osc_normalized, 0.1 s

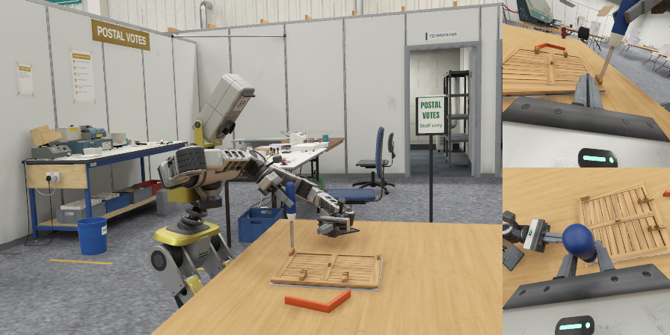R 432 -57 198, 68 23 -70, 32 -95 0, 33. L 488 55 80, -1 -100 -3, -100 1 0, 2. Base. Camera 1326 -1593 529, -56 82 -12, 83 56 -4

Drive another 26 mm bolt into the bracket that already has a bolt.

[0.002, 0.000, 0.008, 0.000, 0.000, 0.000, 0.57, 0.000, 0.000, 0.000, 0.000, 0.000, 0.000, 0.91, 0.000, 0.000, 0.000]
